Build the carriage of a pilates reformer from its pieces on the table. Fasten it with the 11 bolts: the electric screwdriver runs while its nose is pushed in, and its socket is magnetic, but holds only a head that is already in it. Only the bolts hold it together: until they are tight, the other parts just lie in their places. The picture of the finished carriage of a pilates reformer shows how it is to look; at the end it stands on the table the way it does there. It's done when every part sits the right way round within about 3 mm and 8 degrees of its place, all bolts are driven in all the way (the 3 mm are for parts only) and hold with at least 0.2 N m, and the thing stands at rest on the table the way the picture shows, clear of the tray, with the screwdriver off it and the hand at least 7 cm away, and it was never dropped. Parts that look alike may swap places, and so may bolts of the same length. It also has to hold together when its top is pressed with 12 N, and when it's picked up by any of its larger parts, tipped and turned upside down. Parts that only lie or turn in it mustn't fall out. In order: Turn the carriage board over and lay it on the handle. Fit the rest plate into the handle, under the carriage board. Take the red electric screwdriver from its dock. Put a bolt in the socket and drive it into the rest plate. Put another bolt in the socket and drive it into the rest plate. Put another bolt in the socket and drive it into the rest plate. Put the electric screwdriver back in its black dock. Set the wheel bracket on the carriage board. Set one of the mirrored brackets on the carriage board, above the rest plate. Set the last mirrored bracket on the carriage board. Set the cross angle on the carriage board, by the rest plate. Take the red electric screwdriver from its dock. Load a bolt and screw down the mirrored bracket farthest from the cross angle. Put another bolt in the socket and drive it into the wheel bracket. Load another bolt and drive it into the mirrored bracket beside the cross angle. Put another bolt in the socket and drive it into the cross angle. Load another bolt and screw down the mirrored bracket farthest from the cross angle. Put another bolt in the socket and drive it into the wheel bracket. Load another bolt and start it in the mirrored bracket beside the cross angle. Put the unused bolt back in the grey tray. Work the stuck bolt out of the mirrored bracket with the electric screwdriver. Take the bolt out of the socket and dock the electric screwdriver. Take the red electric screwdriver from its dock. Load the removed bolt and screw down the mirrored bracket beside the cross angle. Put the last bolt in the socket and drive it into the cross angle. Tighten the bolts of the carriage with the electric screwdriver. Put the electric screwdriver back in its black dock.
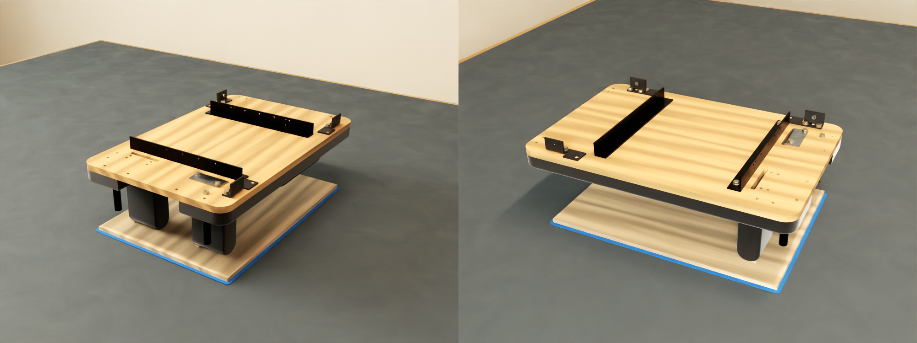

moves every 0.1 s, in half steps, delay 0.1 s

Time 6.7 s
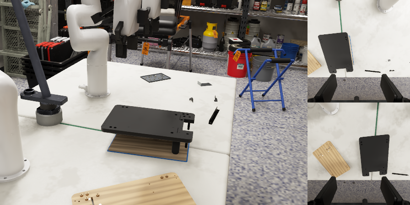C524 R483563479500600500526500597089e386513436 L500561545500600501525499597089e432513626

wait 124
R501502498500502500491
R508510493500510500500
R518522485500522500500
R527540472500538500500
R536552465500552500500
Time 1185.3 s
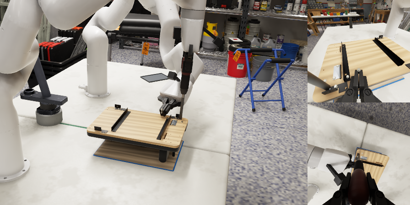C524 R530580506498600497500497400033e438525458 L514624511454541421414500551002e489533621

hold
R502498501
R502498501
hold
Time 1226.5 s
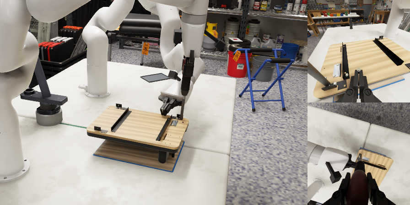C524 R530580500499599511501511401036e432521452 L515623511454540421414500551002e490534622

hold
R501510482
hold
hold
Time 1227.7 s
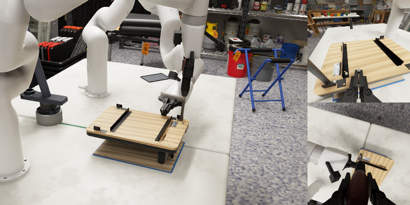C524 R530581499499599513501513401037e432521452 L515624510454540421414500550002e490534622

R502508480512502502500
R501508482
hold
hold
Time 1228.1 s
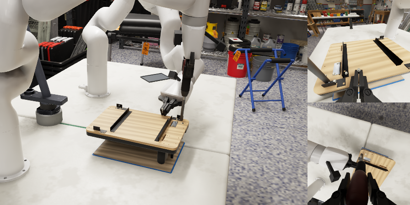C524 R530581498499599515501515401037e431520451 L515624511454540421414500551002e490534622

hold
hold
hold
hold
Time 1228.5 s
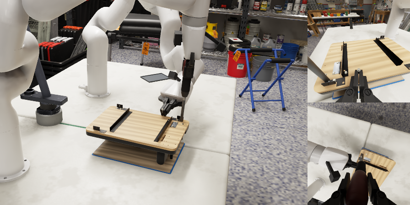C524 R530581498498599515501515401038e431521451 L515624510454540421414500550002e490534622

hold
hold
hold
hold
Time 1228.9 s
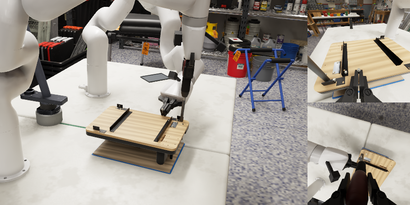C524 R530581498498599515501515401038e431520451 L515624510454540421414500550002e490534622

hold
hold
hold
hold
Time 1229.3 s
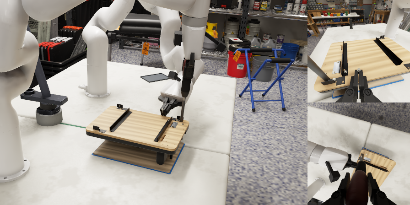C524 R530581498498599515501515401038e431521451 L515624510454540421414500550002e490534622

hold
hold
hold
hold
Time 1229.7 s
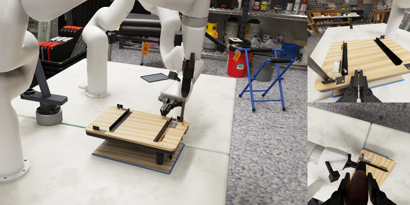C524 R530581498498599515501515401038e431521451 L515624510454540421414500550002e490534622

hold
hold
hold
hold
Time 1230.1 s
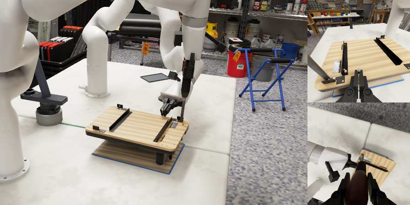C524 R530581497498599515501515401038e431521451 L515624510454540421414500550002e490534622

hold
hold
hold
hold
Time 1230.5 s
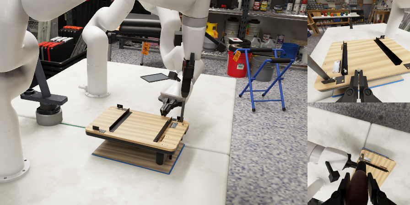C524 R530581498498599515501515401038e431521451 L515624511454540421414500550002e490534622

hold
hold
hold
hold
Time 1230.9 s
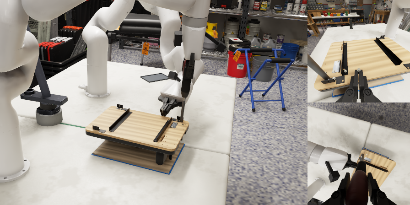C524 R530581497498599515501515401038e431521451 L515624511454540421414500550002e490534622

hold
hold
hold
hold
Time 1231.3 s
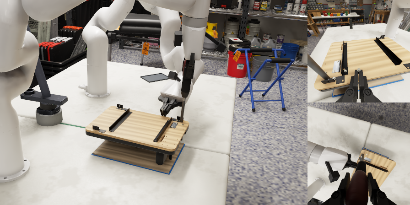C524 R530581498498599515501515401038e431521451 L515624511454540421414500550002e490534622

hold
hold
hold
hold
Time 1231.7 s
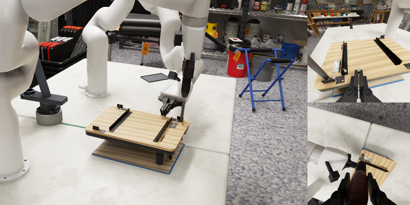C524 R530581498498599515501515401038e431521451 L515624511454540421414500550002e490534622

hold
hold
hold
hold
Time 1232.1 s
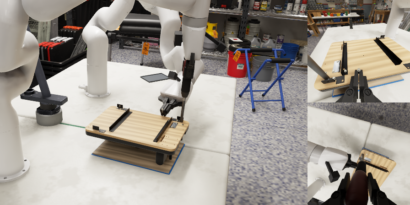C524 R530581498498599515501515401038e431521451 L515624511454540421414500550002e490534622

hold
hold
hold
hold
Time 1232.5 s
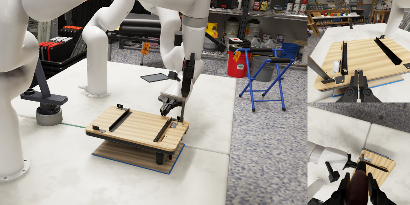C524 R530581498498599515501515401038e431521451 L515624511454540421414500551002e490534622

hold
hold
hold
hold
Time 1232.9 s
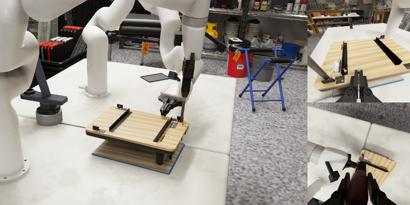C524 R530581498498599515501515401038e431521451 L515624511454540421414500551002e490534622

hold
R499506490506504501500
R499504490504508500500 L495512501
R500504491504508500500
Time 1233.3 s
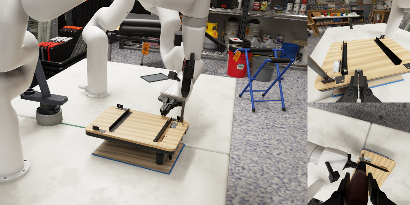C524 R530581498499599515499515401038e431520451 L515624511454540421414500551002e490534622

R500504491503508502500
R500504491503510502500 L495510501
R499504493503510499500
R501504494502510501500 L495510501
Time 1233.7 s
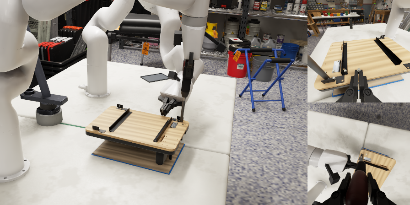C524 R530581498499599513494513401037e431520452 L515624511454540421414500550002e490533622

R501502494503510502500 L495508501
R500502496504508500500 L495504501e497494494
R500502496503508499500 L496502500
R500502496503510499500 L497498501
